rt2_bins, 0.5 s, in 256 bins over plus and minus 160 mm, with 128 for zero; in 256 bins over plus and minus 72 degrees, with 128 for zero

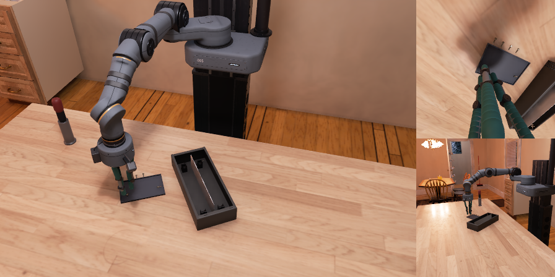R 637 -144 47, 0 0 -100, -99 -12 0, 22. Base. Camera 1294 323 886, -74 -21 -64, -27 96 -1

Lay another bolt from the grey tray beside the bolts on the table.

0 128 128 108 129 128 129 231 128 128 128
